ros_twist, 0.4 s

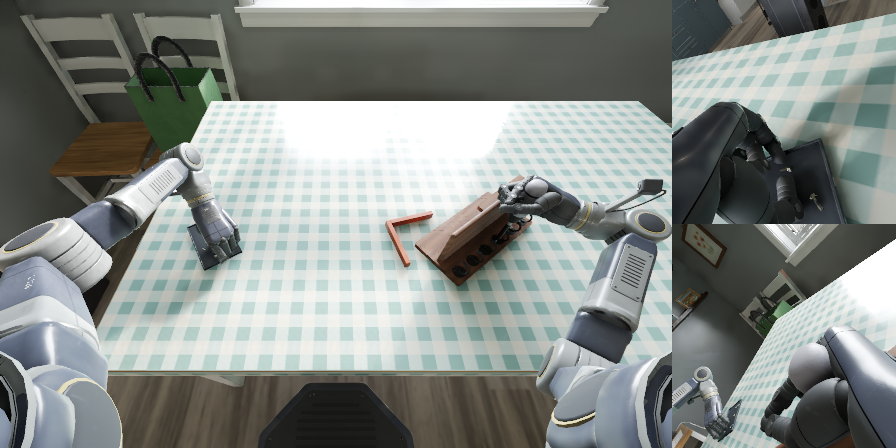R 483 -328 182, -15 99 -6, 99 15 1, 0, tips 16 21 124, 21 27 114, 7 42 75, -10 38 74, -22 37 73. L 454 287 -1, -20 5 -98, 73 67 -12, 6, tips 17 -31 105, 18 -60 107, 7 -44 74, -10 -40 66, -21 -39 60. Base. Head 0 53. Camera 108 -1 596, 60 0 -80, 0 -100 0

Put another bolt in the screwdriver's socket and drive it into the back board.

right_twist: {linear: {x: -0.006, y: -0.013, z: -0.001}, angular: {x: 0.00, y: 0.00, z: 0.00}}
right_gripper: {position: 0.000}
right_thumb: {thumb_x: 0.000, thumb_y: 0.000, thumb_z: 0.000}
right_index: {index_x: 0.000, index_y: 0.000, index_z: 0.000}
right_middle: {middle_x: 0.000, middle_y: 0.000, middle_z: 0.000}
right_ring: {ring_x: 0.000, ring_y: 0.000, ring_z: 0.000}
right_little: {little_x: 0.000, little_y: 0.000, little_z: 0.000}
left_twist: {linear: {x: 0.000, y: 0.000, z: 0.000}, angular: {x: 0.00, y: 0.00, z: 0.00}}
left_gripper: {position: 0.006}
left_thumb: {thumb_x: 0.000, thumb_y: 0.000, thumb_z: 0.000}
left_index: {index_x: 0.001, index_y: -0.001, index_z: 0.003}
left_middle: {middle_x: 0.000, middle_y: 0.000, middle_z: 0.000}
left_ring: {ring_x: 0.000, ring_y: 0.000, ring_z: 0.000}
left_little: {little_x: 0.000, little_y: 0.000, little_z: 0.000}
cmd_vel: {linear: {x: 0.000, y: 0.000}, angular: {z: 0.000}}
head: {pan: 0.00, tilt: 0.00}
